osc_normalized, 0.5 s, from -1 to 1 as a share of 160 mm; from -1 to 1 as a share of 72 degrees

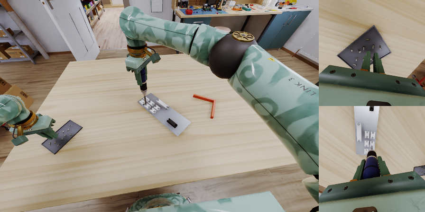R 598 18 196, 1 0 -100, -83 55 -1, 33. L 453 445 32, 0 0 -100, -11 99 0, 9. Base. Camera 179 -9 520, 62 -8 -78, -12 -99 0

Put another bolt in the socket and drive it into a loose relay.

[0.003, -0.006, -0.067, 0.000, 0.000, 0.000, 0.58, -0.064, -0.010, -0.106, 0.001, 0.000, -0.021, 0.82, 0.000, 0.000, 0.000]
